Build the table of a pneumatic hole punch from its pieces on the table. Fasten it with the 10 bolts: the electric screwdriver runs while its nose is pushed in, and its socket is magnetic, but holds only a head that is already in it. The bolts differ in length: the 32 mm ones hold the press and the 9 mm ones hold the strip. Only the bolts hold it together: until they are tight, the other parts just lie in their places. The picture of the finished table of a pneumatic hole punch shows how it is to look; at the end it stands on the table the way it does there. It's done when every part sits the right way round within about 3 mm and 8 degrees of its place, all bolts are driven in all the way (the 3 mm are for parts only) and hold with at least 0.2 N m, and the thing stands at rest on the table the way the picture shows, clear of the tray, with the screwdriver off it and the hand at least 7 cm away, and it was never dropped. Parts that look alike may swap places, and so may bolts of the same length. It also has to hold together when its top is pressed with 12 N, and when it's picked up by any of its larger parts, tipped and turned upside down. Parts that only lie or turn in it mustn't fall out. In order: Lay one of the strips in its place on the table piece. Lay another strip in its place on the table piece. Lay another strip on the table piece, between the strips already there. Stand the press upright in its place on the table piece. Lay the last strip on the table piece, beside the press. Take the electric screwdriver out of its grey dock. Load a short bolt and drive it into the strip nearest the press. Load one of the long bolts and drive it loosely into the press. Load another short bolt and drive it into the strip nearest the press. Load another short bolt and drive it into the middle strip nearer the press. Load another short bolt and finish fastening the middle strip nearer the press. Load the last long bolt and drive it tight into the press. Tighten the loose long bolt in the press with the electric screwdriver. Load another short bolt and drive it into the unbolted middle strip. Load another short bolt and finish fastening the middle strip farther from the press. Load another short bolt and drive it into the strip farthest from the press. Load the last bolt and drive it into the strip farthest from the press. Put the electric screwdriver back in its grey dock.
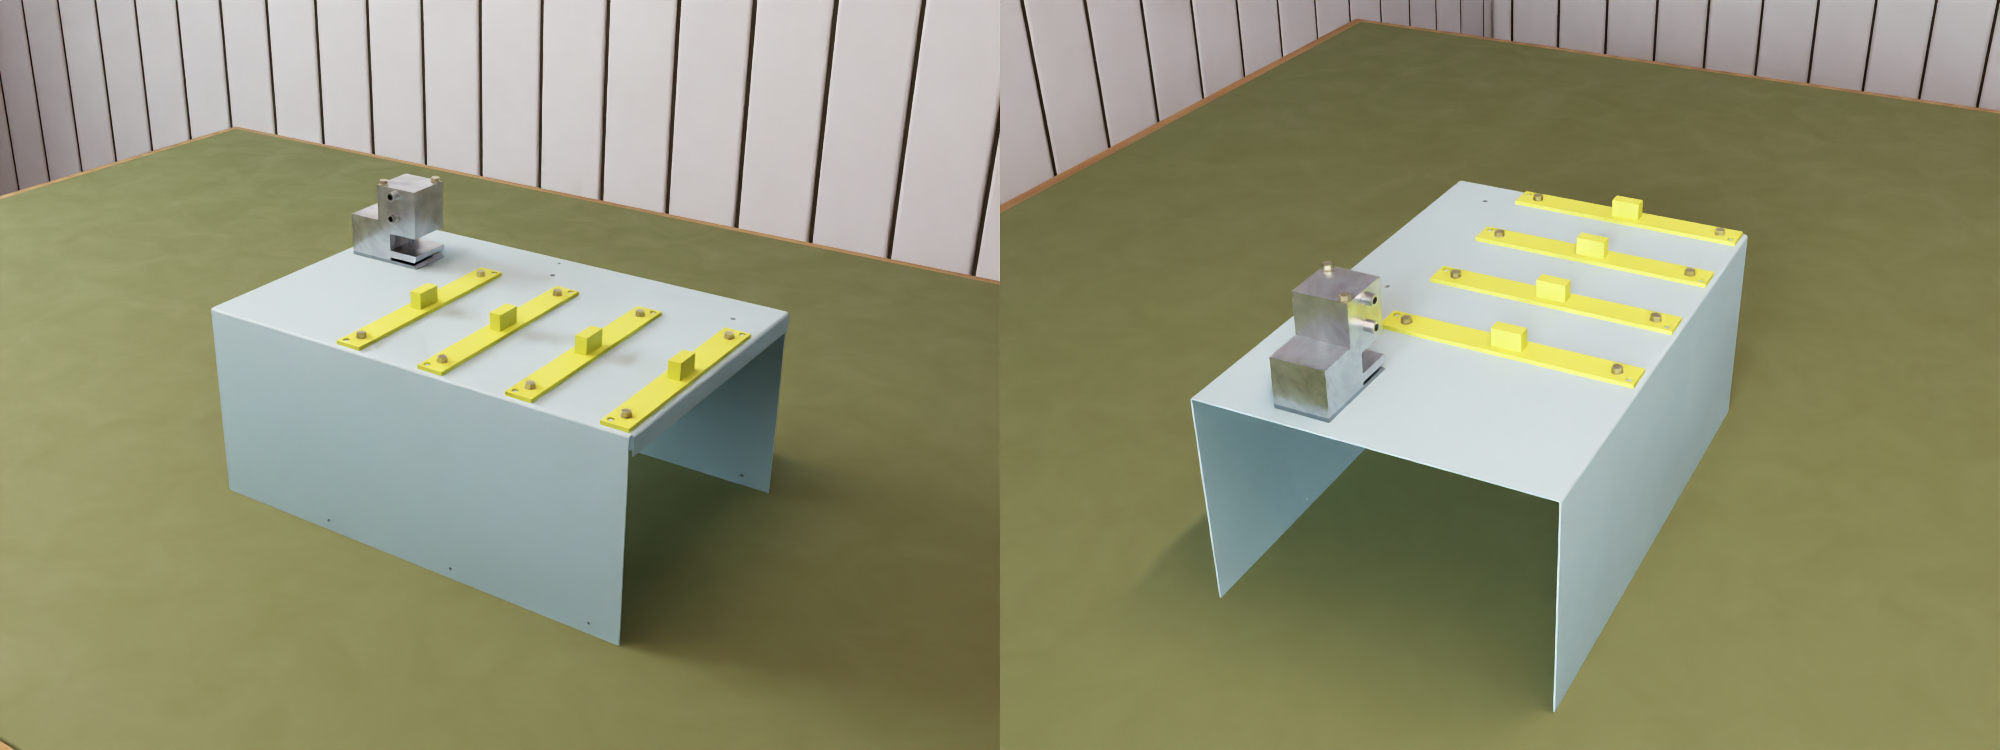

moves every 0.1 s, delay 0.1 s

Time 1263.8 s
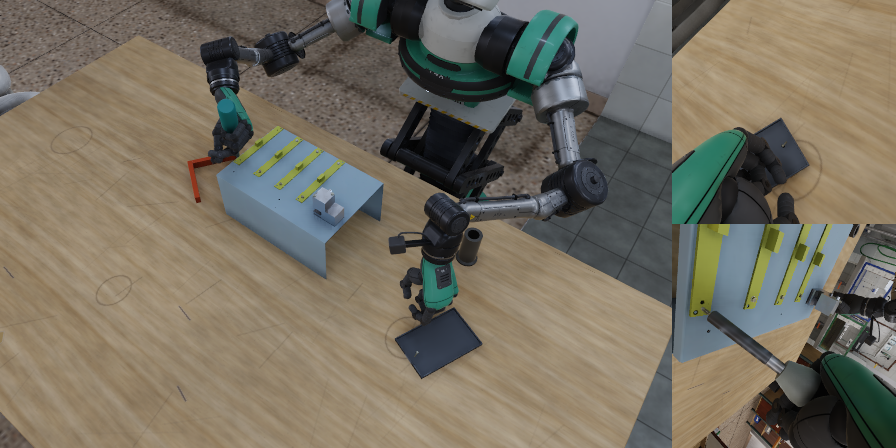C551 R439694448452537420587535464000t515553619i523543623m505536618r491539572l478537569e460709560 L533731384465591523457462582002t517466607i519440608m506456574r490460566l479461560e617700433

L507519479493478478500
L507517480493479479500
R501498500501500500500 L507514482493481482500
L505510487494486486500
R501499501 L503507491496491491500
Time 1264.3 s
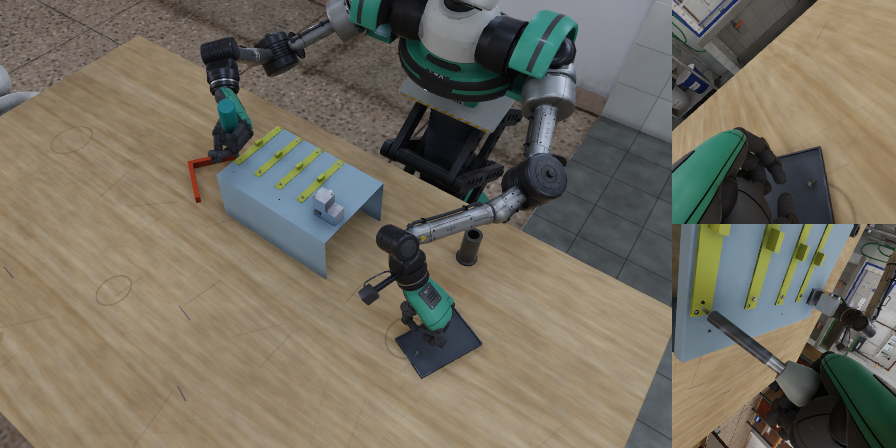C551 R439694448452537421586535464000t515553619i523543623m505536618r491539572l478537569e460709560 L538739373492600506424490564002t517466607i519440608m506456574r490460566l479461560e596696433

L501504496
hold
hold
hold
hold
hold
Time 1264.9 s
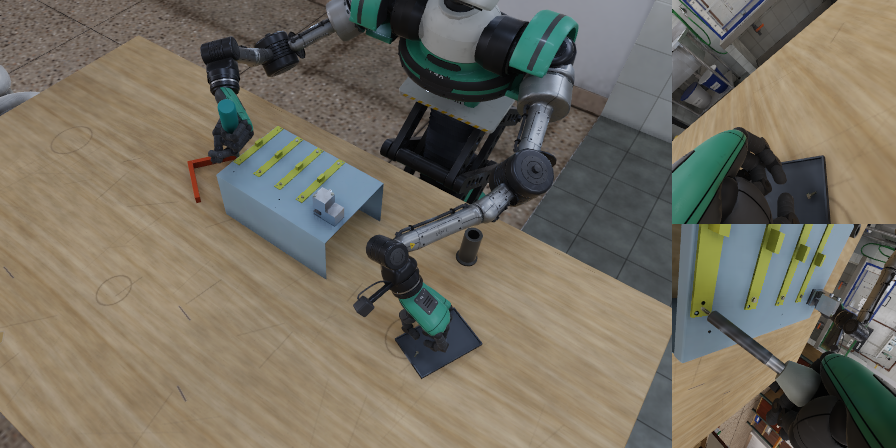C551 R439694448452537421586535464000t515553619i523543623m505536618r491539572l478537569e460709560 L539741370499600502418499558002t517466607i519440608m506456574r490460566l479461560e589695435

hold
hold
hold
hold
hold
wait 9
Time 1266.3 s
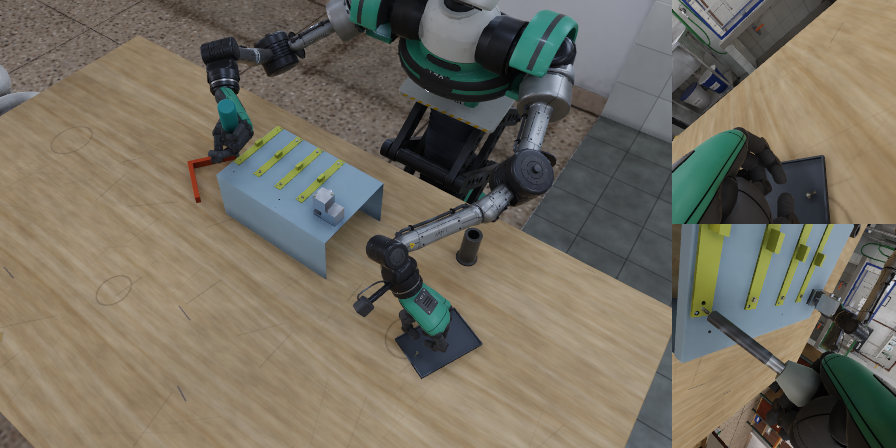C551 R439694448452537421586535464000t515553619i523543623m505536618r491539572l478537569e460709560 L539741370499600502418499558002t517466607i519440608m506456574r490460566l479461560e590695435

R501499500
R503500499
R504502498
R503502499
R501502501
R501501502
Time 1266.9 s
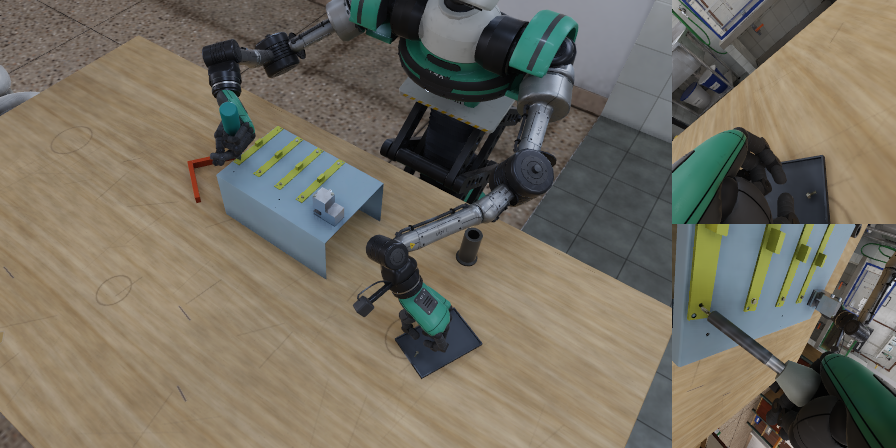C551 R440695448452537421587535464000t515553619i523543623m505536618r491539572l478537569e460710560 L539741370499600502418499558002t517466607i519440608m506456574r490460566l479461560e590695435

R501501501
hold
hold
R501499501
R502499501
R501499500
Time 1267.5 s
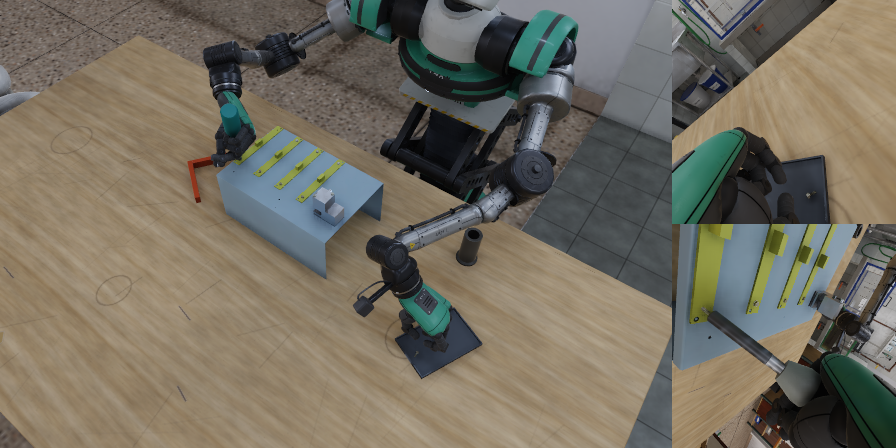C551 R440696448452537421586535464000t515553619i523543623m505536618r491539572l478537569e461710560 L539741370499600502418499558002t517466607i519440608m506456574r490460566l479461560e590695435

hold
R501499499
hold
R500499499
R499497501498500499500
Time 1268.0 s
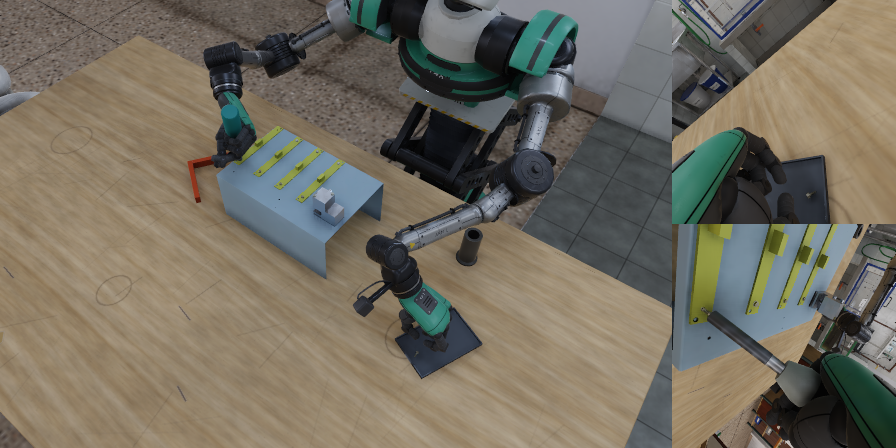C551 R441696447452537421586535464000t515553619i523543623m505536618r491539572l478538569e461710560 L539741370499600502418499558002t517466607i519440608m506456574r490460566l479461560e590695435

R499495505494500498500
R499493509490500497500
R498492513487500497500
R497491514485500497500
R496491515485500497500
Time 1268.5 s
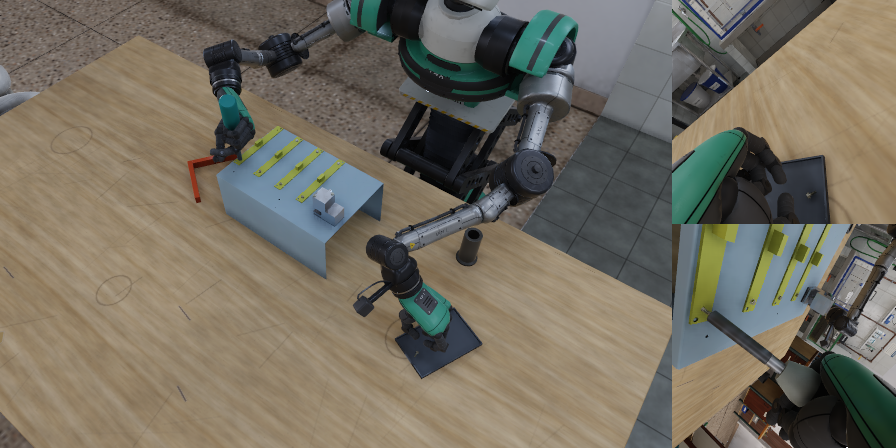C551 R440693450453529416587528460000t515553619i523543623m505536618r491539572l478538569e462714565 L539741370499600502418499558002t517466607i519440608m506456574r490460566l479461560e590695435

R497491515486500497500
R498493514487500497500
R499496512490500498500
R500499508494500499500
R501500504498500499500
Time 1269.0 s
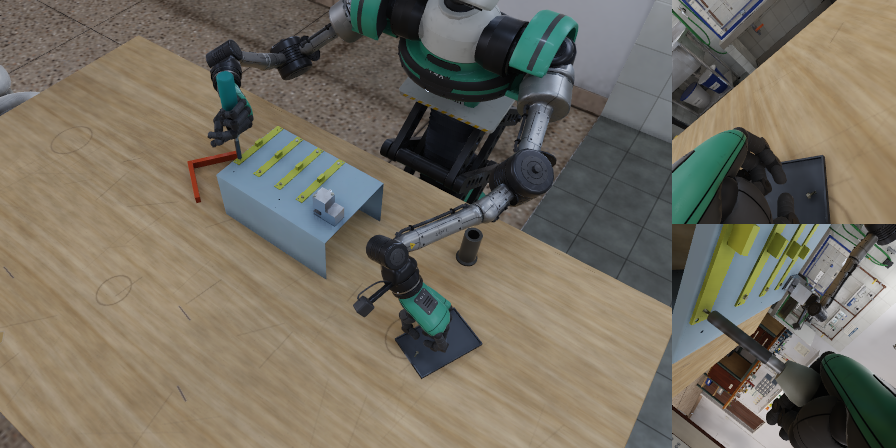C551 R439689457454510412588514455000t515553619i523543623m505536618r491539572l478537569e469722574 L539741370499600502418499558002t517466607i519440608m506456574r490460566l479461560e590695435

hold
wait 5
R500501501
R500502501
R501503501
R501504501
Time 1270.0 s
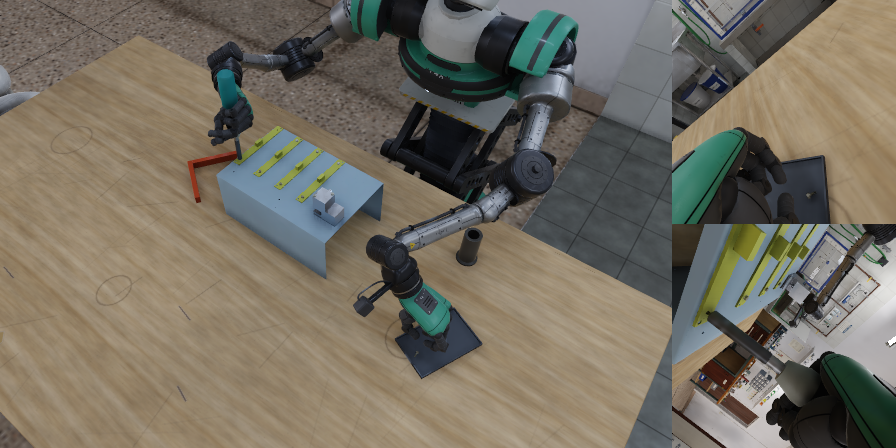C551 R439690458454507412588512455000t515553619i523543623m505536618r491539572l478537569e470723574 L539741370499600502418499558002t517466607i519440608m506456574r490460566l479461560e590695435

R501504501
hold
R501503501
R500504501
hold
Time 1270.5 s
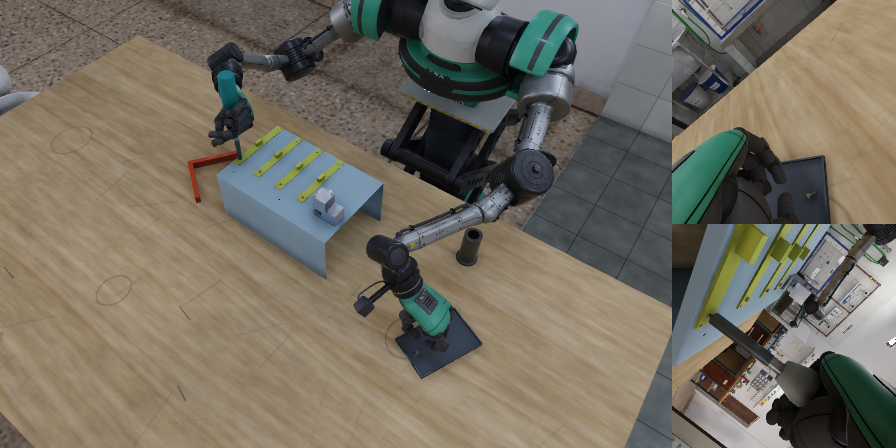C551 R439690458454507412588512455000t515553619i523543623m505536618r491539572l478537569e470723574 L539741370499600502418499558002t517466607i519440608m506456574r490460566l479461560e590695435

hold
R501503501
hold
R501504501
hold
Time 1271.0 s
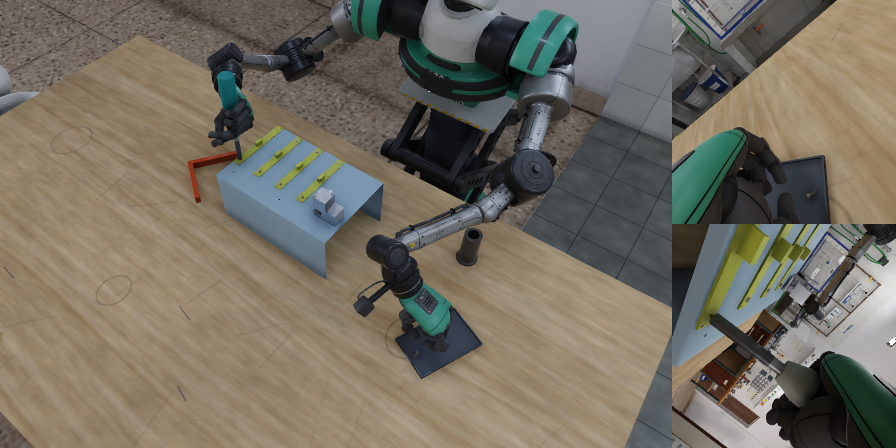C551 R439691458454508412588512455000t515553619i523543623m505536618r491539572l478537569e470724575 L539741370499600502418499558002t517466607i519440608m506456574r490460566l479461560e590695435

hold
hold
hold
R501504501
hold
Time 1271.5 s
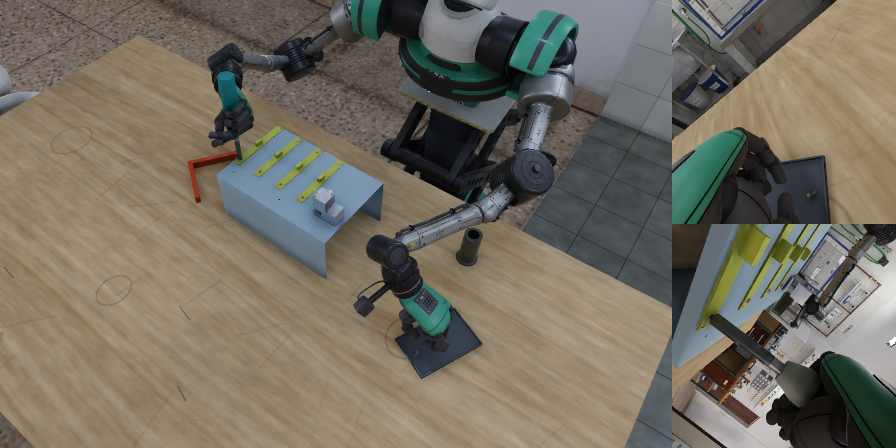C551 R439691458454508412588512455000t515553619i523543623m505536618r491539572l478537569e470724575 L539741370499600502418499558002t517466607i519440608m506456574r490460566l479461560e590695435

hold
hold
R500504501
hold
hold
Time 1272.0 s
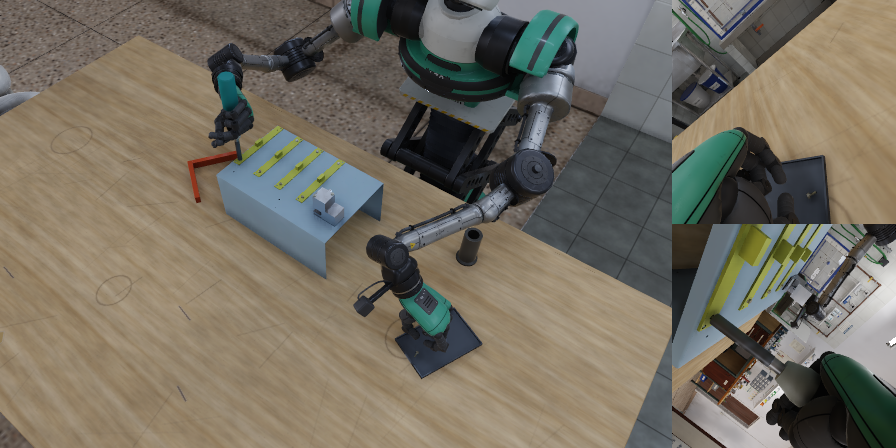C551 R439691458454508412588512455000t515553619i523543623m505536618r491539572l478537569e470724575 L539741370499600502418499558002t517466607i519440608m506456574r490460566l479461560e590695435

R501504501
Rt514524483
hold
R501504501
Rt514524484
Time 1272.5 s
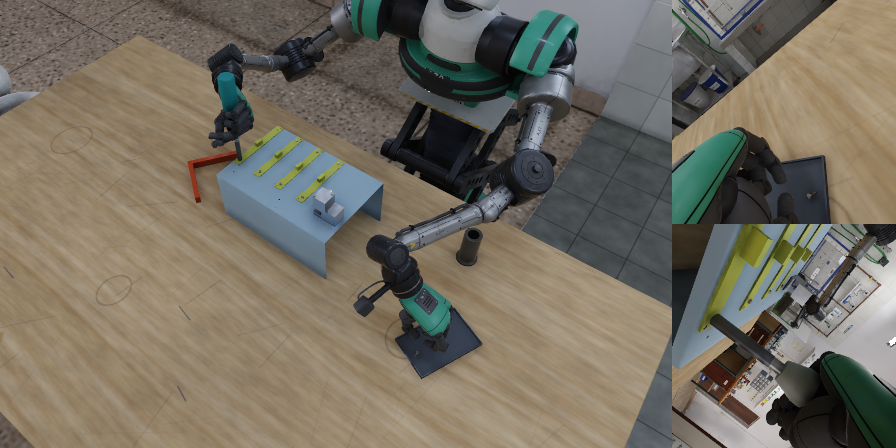C551 R439691458454508412588512455000t515553619i523543623m505536618r491539572l478537569e470724575 L539741370499600502418499558002t517466607i519440608m506456574r490460566l479461560e590695435

hold
hold
R501504501
hold
hold
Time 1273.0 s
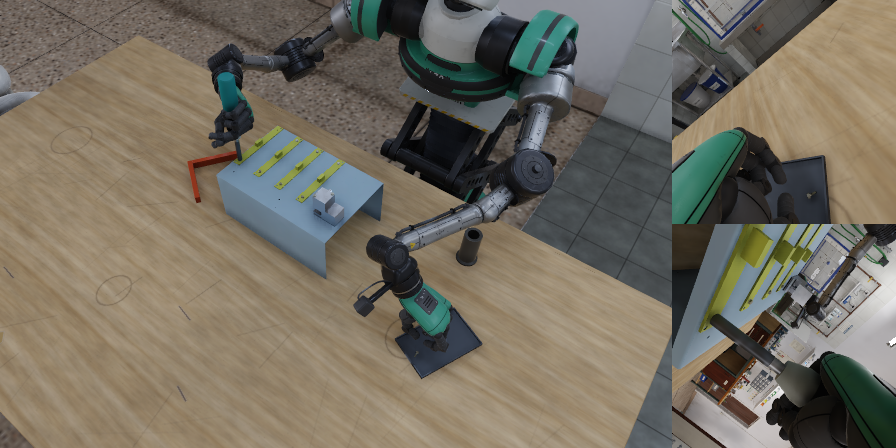C551 R439691458454508412588512455000t515553619i523543623m505536618r491539572l478537569e470724575 L539741370499600502418499558002t517466607i519440608m506456574r490460566l479461560e590695435

R501505501
hold
hold
hold
hold
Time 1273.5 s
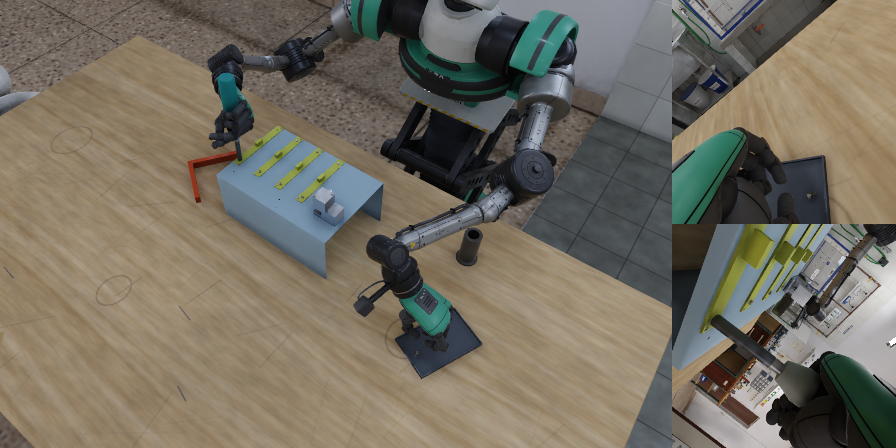C551 R439692458454508412589512455000t515553619i523543623m505536618r491539572l478538569e470724575 L539741370499600502418499558002t517466607i519440608m506456574r490460566l479461560e590695435

hold
Re505508496
hold
R500503501
R501499501
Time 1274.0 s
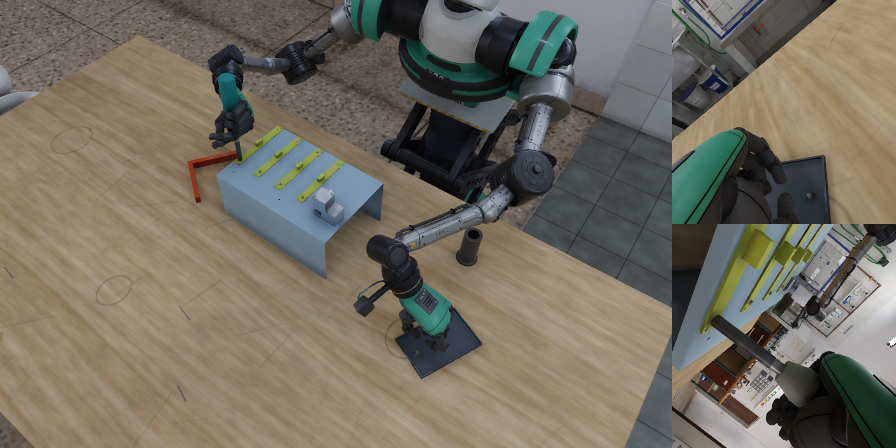C551 R439692458454508412588512455000t515553619i523543623m505536618r491539572l478538569e471726573 L539742370499600502418499558002t517466607i519440608m506456574r490460566l479461560e590695435

R501496502
R501494502
R500491502
R500487502
R500486502
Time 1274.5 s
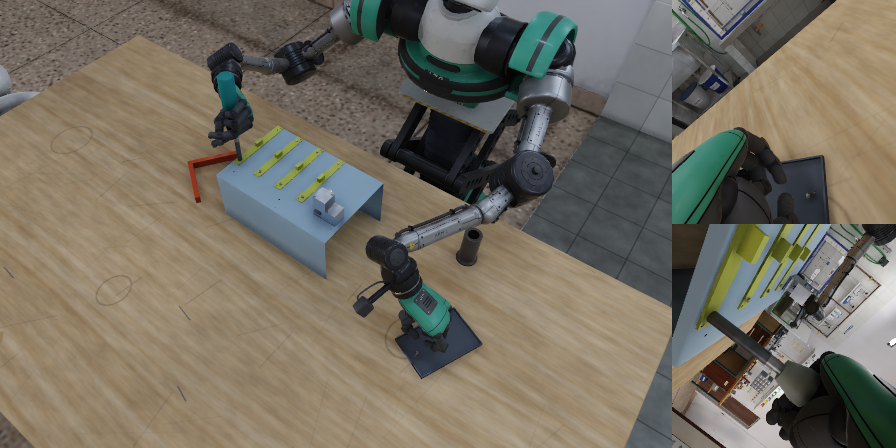C551 R438690458454508411589512455000t515553619i523543623m505536618r491539572l478538569e470725573 L539742370499600502418499558002t517466607i519440608m506456574r490460566l479461560e590695435

hold
hold
hold
hold
hold
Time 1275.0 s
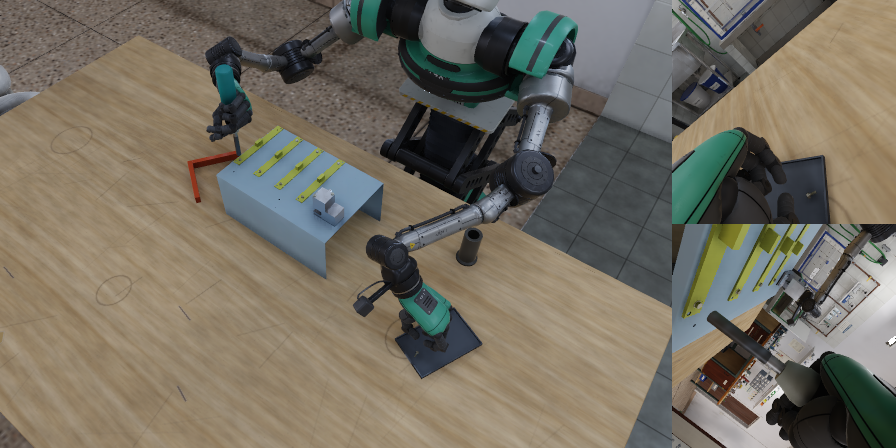C551 R438687458454508412589512455000t515553619i523543623m505536618r491539572l478538569e469723572 L539741370499600502418499558002t517466607i519440608m506456574r490460566l479461560e590695435

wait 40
R501498500
hold
hold
hold
hold
hold
hold
hold
hold
hold
hold
hold
hold
hold
hold
hold
L501502499
L500507498
L499515496
L497521494
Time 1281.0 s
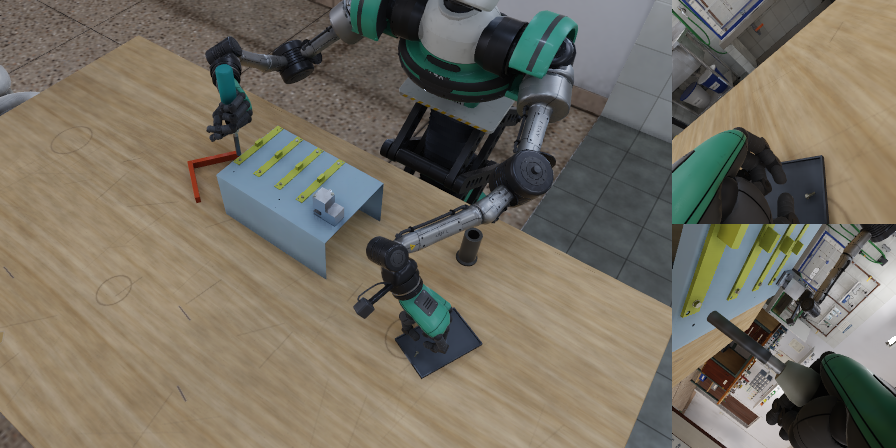C551 R438687458454508412588512455000t515553619i523543623m505536618r491539572l478538569e469723572 L539743370499600502418499558002t517466607i519440608m506456574r490460566l479461560e589696435

L497521494
L498517497
L499511500
hold
hold
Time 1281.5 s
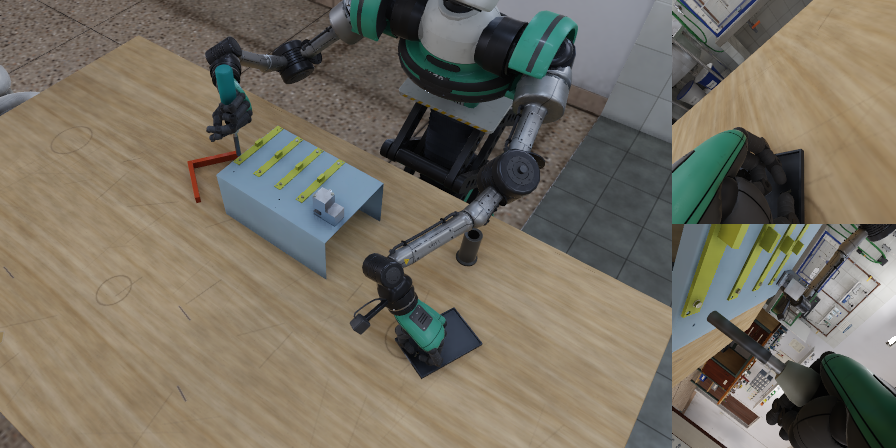C551 R438687458454508412588512455000t515553619i523543623m505536618r491539572l478538569e469723572 L538752368500600502418499558002t517466607i519440608m506456574r490460566l479461560e584697438

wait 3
L501500500
L501501500
L501502500
L500503501
L500499500
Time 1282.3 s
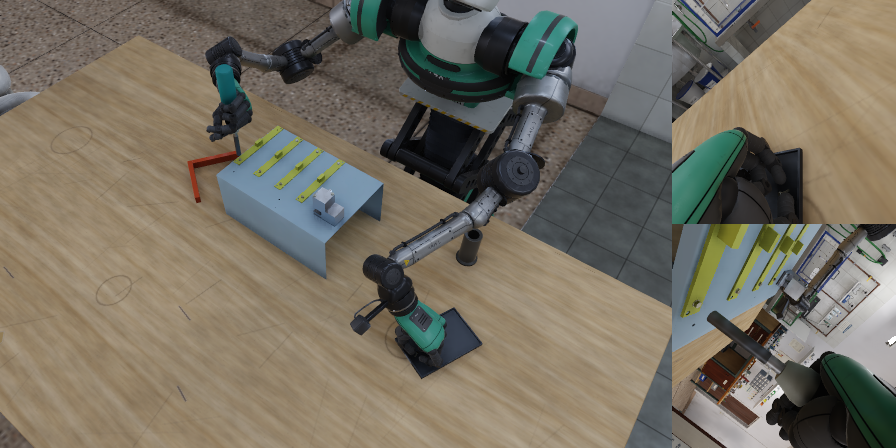C551 R438687458454508412589512455000t515553619i523543623m505536618r491539572l478538569e469723572 L538753368499600502418499558002t517466607i519440608m506456574r490460566l479461560e584698438

L500499501i499500500
Ri492480487
hold
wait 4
L500500500
L500503500500500499500
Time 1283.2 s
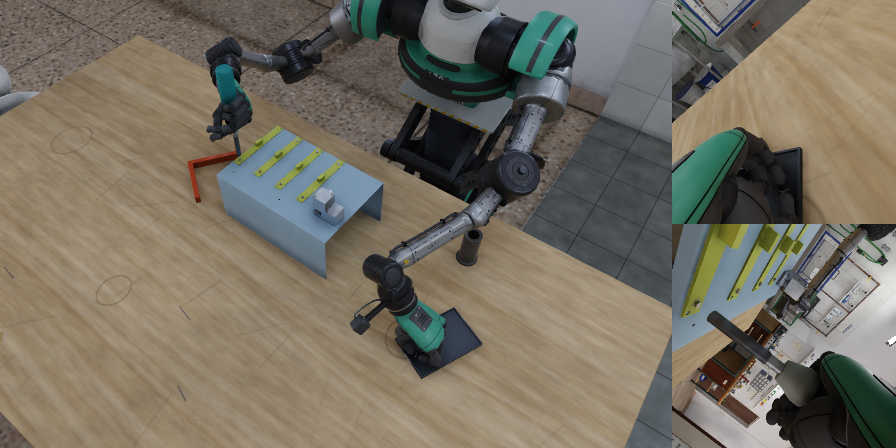C551 R438687458454508412589512455000t515553619i523543623m505536618r491539572l478538569e469723572 L538753368499600502418499558002t518466607i518440608m506456574r490460566l479461560e584698438

Lt500495500i501504501
L501503501
Li500504501
Li500505500
hold
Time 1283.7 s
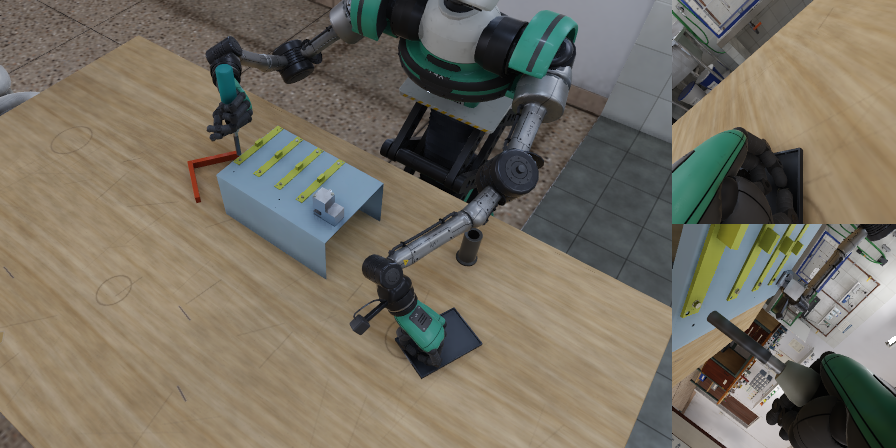C551 R438687458454508412589512455000t515553619i523543623m505536618r491539572l478538569e469723572 L538753368500600501418500558000t518461606i519444607m506457574r490460566l479461560e584698438

Lt500498500i500504500
Lt500501500i500500501
Lt500499498i500501499m500500499r500500499l500500499
Lt500497497i500503498m500500497r500500497l501500497
Lt500497498
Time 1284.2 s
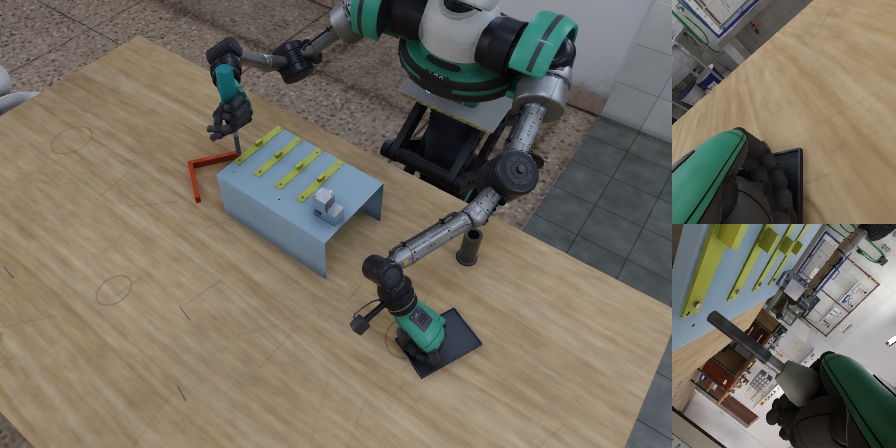C551 R438687458454508412589512455000t515553619i523543623m505536618r491539572l478538569e469723572 L538753368500600501418500558000t518461606i519446607m506457574r490460566l479461559e584698438

Lm500500497r500500497l501499497
Lm500500497r500500497l501500497
Lm500500497
Lm500500497r500500497l500500498
Lm500500497l500499498
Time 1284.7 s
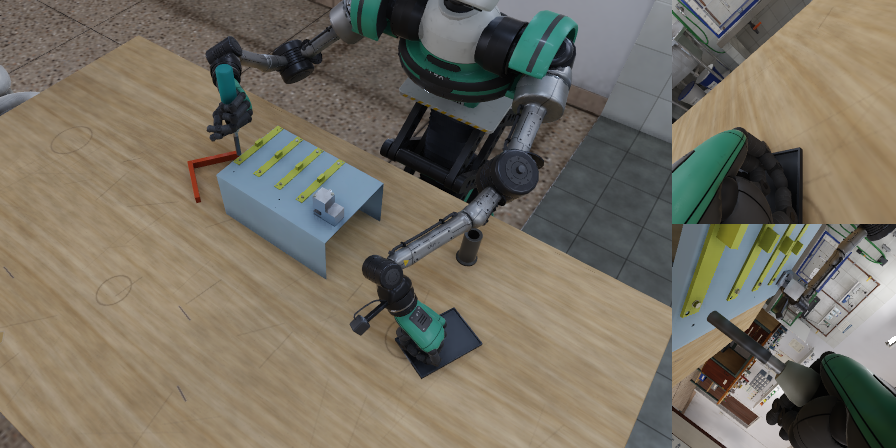C551 R438687458454508412588512455000t515553619i523543623m505536618r491539572l478538569e469723572 L538753368500600501418500558000t518460605i519447606m506457569r490460561l480461555e584698438

Lm500500497r500499498
Lm500500497r500499498
Lm500499498l500499499
Lr499499499
hold
Lr499499499l500499499
Lr500499499
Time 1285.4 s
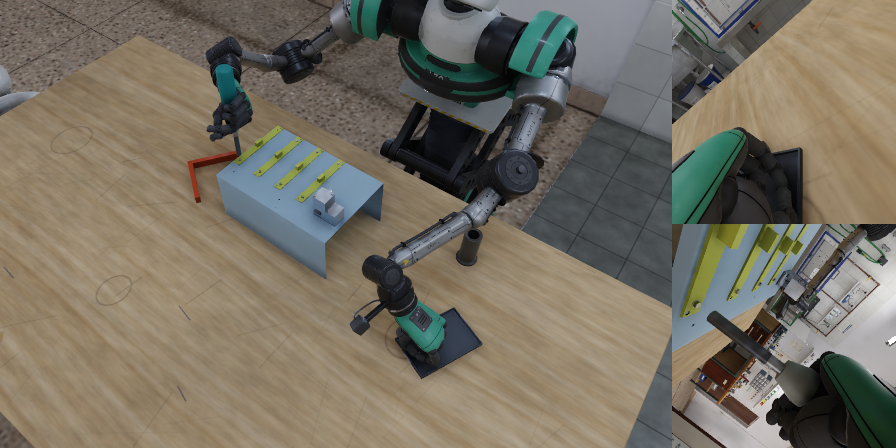C551 R438687458454508412588512455000t515553619i523543623m505536618r491539572l478538569e469723572 L538753368500600501418500558000t518460605i519447606m506456564r490458557l479458552e584698438

Lr500498499
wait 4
Lt500498500
hold
hold
Li501503499
hold
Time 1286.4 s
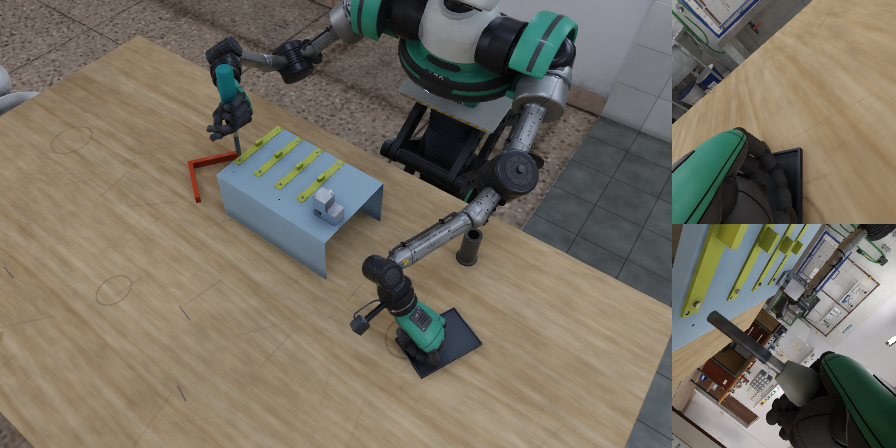C551 R438687458454508412588512455000t515553619i523543623m505536618r491539572l478538569e469723572 L538753368500600501418500558000t518460605i519447607m506456564r490457557l479458551e584698438

hold
hold
L499500500i500503499
L499496499r500500501l500500501
L500492499t500499500m500500501
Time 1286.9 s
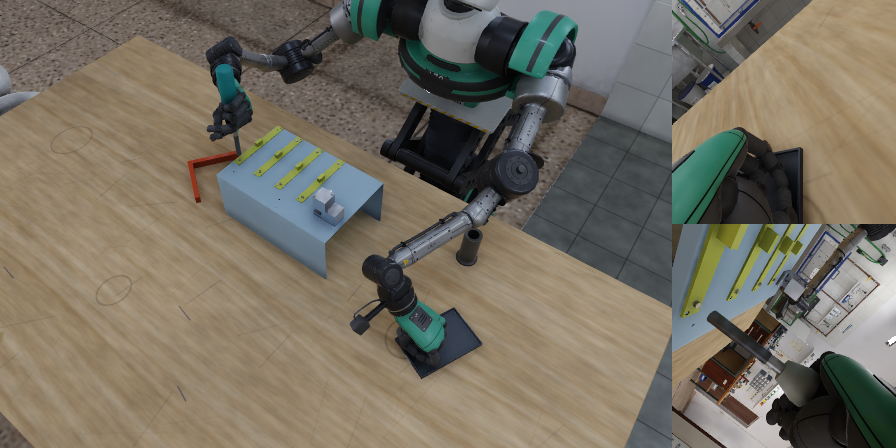C551 R438687458454508412588512455000t515553619i523543623m505536618r491539572l478538569e469723572 L538753368500600501418500558000t518460606i520447607m506456564r490457557l479458551e584698438

L502489500r500501501l500501501
L502491500i500502499m500500502r500501501
Li500503499l501501501
L500499500r500500501
Lm500500501
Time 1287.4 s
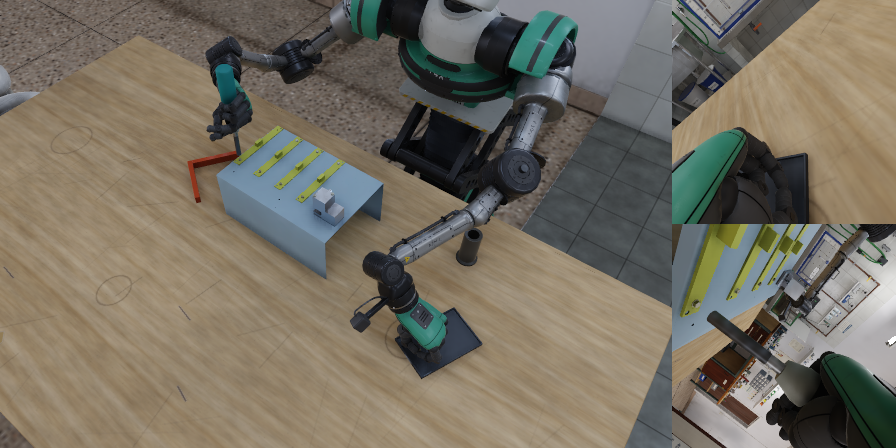C551 R438687458454508412588512455000t515553619i523543623m505536618r491539572l478538569e469723572 L538750368500600502418499558000t517460606i519447607m506456565r490458558l478459553e584696437

Lt501498499l500500501
hold
Lm500500501
Lt500498499
hold
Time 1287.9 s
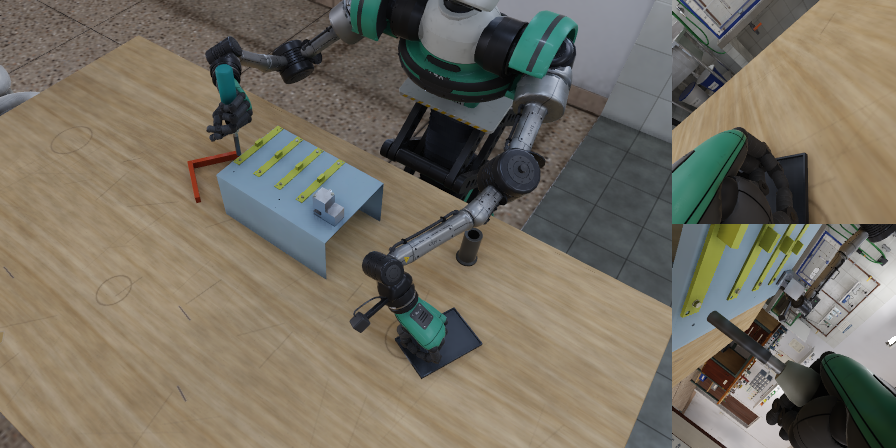C551 R438687458454508412588512455000t515553619i523543623m505536618r491539572l478538569e469723572 L538750368500600502418499558000t518460606i519447608m506456566r490458559l478459554e584696437

Lr500500501
hold
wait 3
Li501503498
hold
hold
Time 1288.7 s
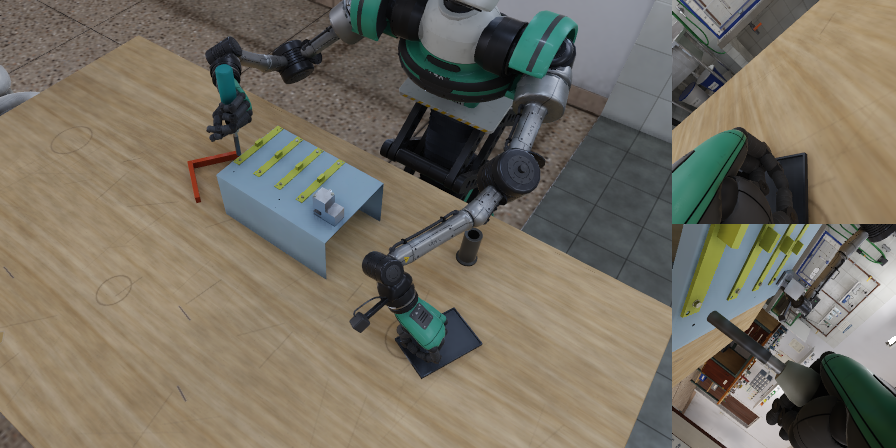C551 R438687458454508412589512455000t515553619i523543623m505536618r491539572l478538569e469723572 L538750368500600502418499558000t518460606i519447608m506456567r490458560l478459554e584696437

hold
hold
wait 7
Lt500498500
hold
hold
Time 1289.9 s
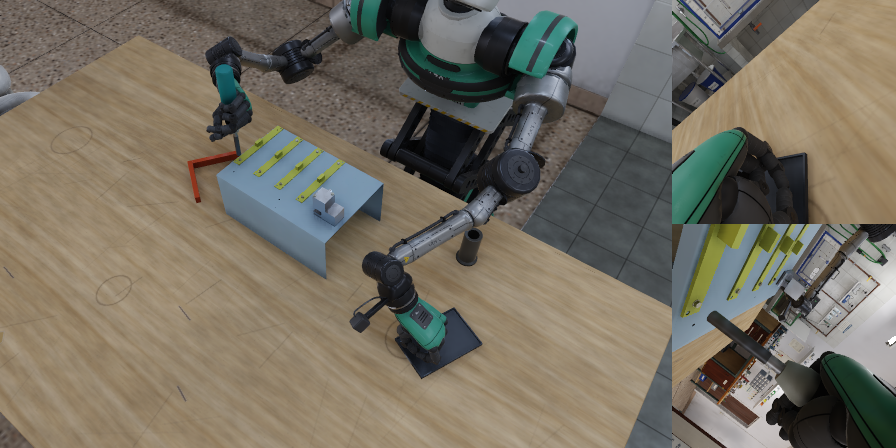C551 R438687458454508412589512455000t515553619i523543623m505536618r491539572l478538569e469723572 L538750368500600502418499558000t518460606i520447608m506456567r490458560l478459554e584696437

hold
hold
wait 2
Le501505501
Le499508503
Le497510505
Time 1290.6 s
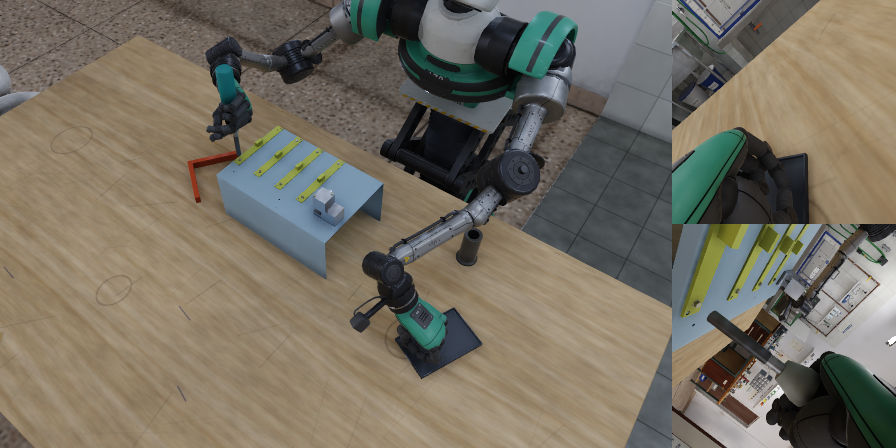C551 R438687458454508412589512455000t515553619i523543623m505536618r491539572l478538569e469724572 L538750368500600502418499558000t518460606i520447608m506456567r490458560l478459554e584697437

Le496508506
hold
hold
hold
hold
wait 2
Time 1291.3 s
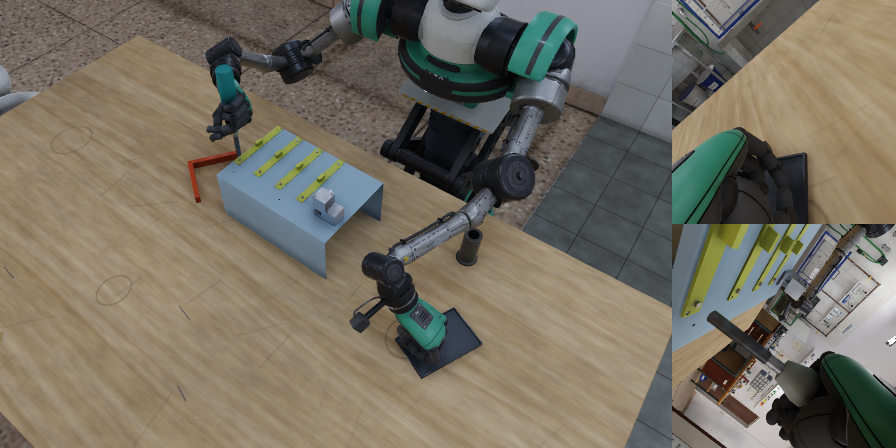C551 R438687458454508412588512455000t515553619i523543623m505536618r491539572l478538569e469724572 L538750368500600502418499558000t518460606i520447608m506456567r490458560l478459554e583700439

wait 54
L500499501500501500500
L500499501501502500500
L500499500502504500500
L500499500503507501500
L500499501504510501500
L501499501506513500500
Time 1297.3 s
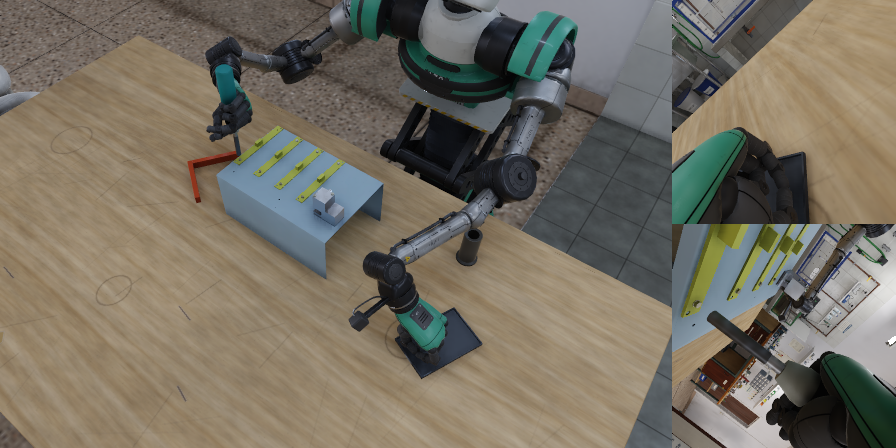C551 R438687458454508412589512455000t515553619i523543623m505536618r491539572l478538569e469724572 L538750368500600504422498562000t518460607i520447608m506456567r490458560l478459554e584701439

L502499501508516500500
L501500501509519500500
L501500501509521500500
L499500502508522500500
L500499502507523500500
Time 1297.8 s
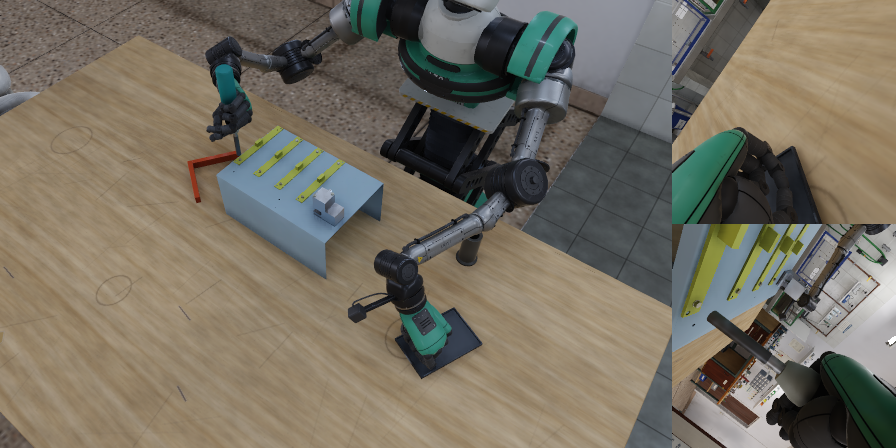C551 R438687458454508412589512455000t515553619i523543623m505536618r491539572l478538569e469724572 L538750369504598517444488582000t518460606i520447608m506456567r490458560l478459554e590702437

L500499502507523500500
L500499501507523500500
L499499501507524500500
L500499501507525500500
Rt513523484 L500499502506525500500
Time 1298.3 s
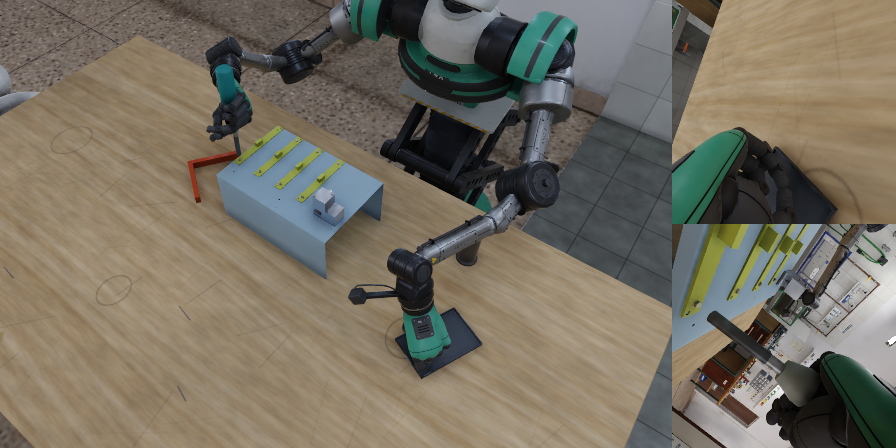C551 R438687458454508412589512455000t515553619i523543623m505536618r491539572l478538569e469724572 L538750370514595526481476595000t518460606i520447608m506456567r490458560l478459554e595703435

L500499502506524501500
L500500502505525501500
Ri492480488 L499500502505525501500
L500500502505525501500
Rt513523485i492479487 L499499502505525502500
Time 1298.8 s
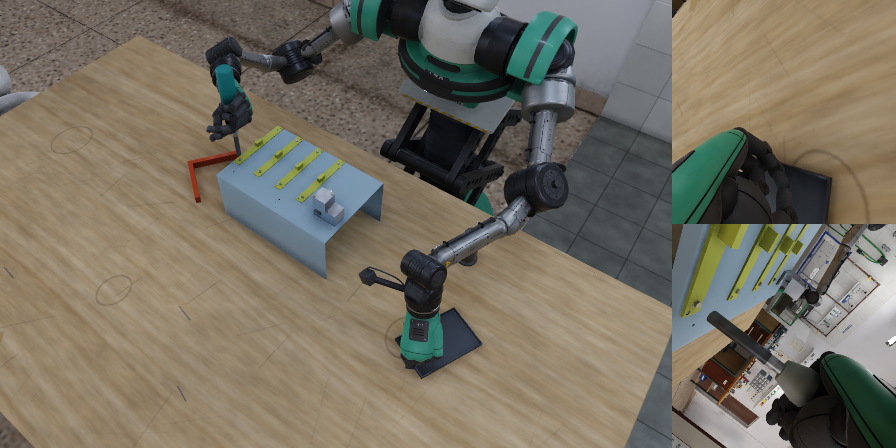C551 R438687458454508412589512455000t515553619i523543623m505536618r491539572l478538569e469724572 L538750372526593527525467591000t518460606i520447608m506456567r490458560l478459554e599703434

Ri491478486 L499499502504526503500
L500499503504526503500
L501499503504525504500
L501500502504525504500
L500500502503525505500
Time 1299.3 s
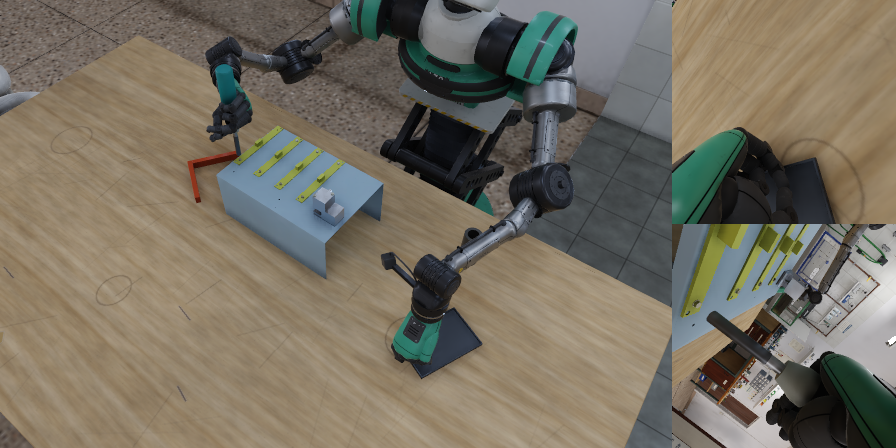C551 R438687458454508412589512455000t515553619i523543623m505536618r491539572l478538569e469724572 L539749373533592520563462568000t518460606i520447608m506456567r490458560l478459554e602703434

L500499503503525506500
L501498503503524507500
L501498502503524507500e502495498
L501499502502523508500
L501499501501523509500
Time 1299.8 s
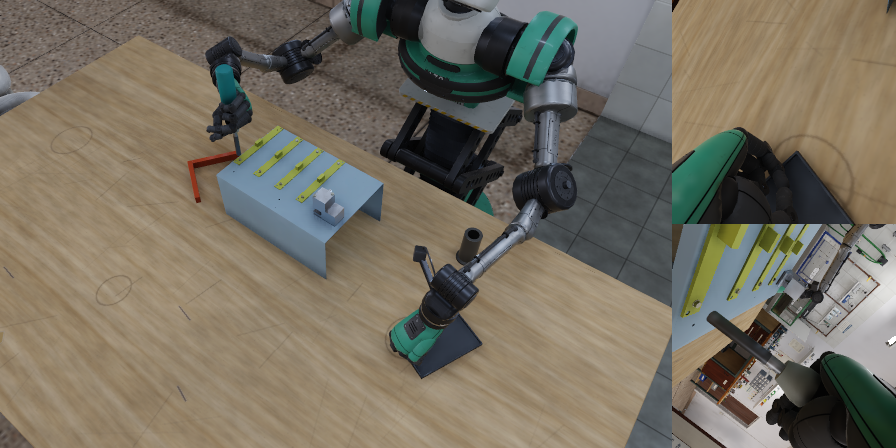C551 R438687458454508412589512455000t515553619i523543623m505536618r491539572l478538569e469724572 L539749374531595511589467531000t518460606i520447608m506456567r490458560l478459554e603702433

L502500502501523510500
L502499502501522511500
L503500502500520511500
L503500502499517511500
L502499501498515510500
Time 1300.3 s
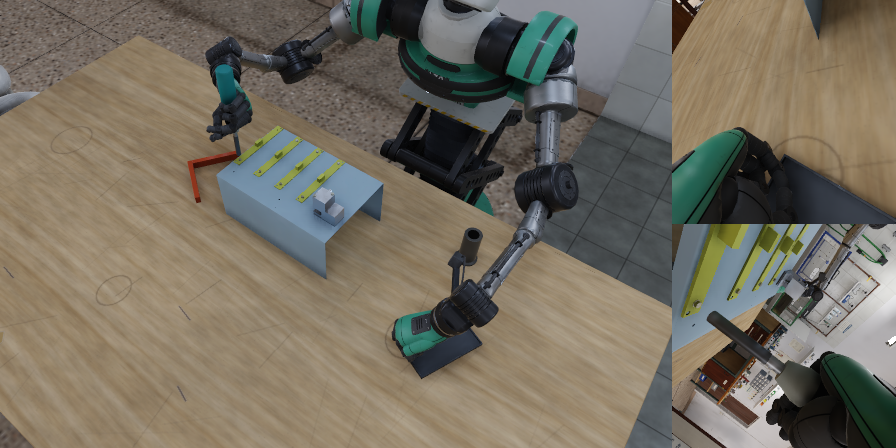C551 R438687458454508412589512455000t515553619i523543623m505536618r491539572l478538569e469724572 L539749374516599503598484492000t518460606i520447608m506456567r490458560l478459554e604702433

L502499501499512508500
L501499501500509507500
L501499501500507505500
L501499501500505503500
L501500501
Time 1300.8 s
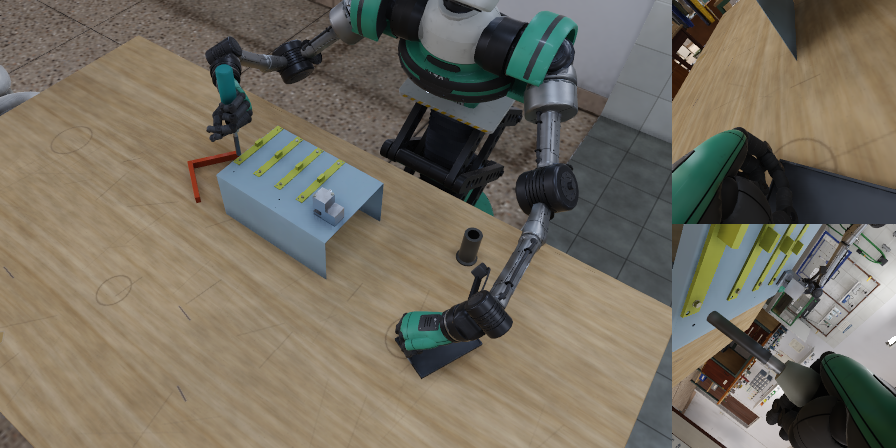C551 R438687458454508412589512455000t515553619i523543623m505536618r491539572l478538569e469724572 L539749374502600500596498473000t518460606i520447608m506456567r490458560l478459554e604702433

L501502501
L501504501
L501505500
L501504500
L500502500
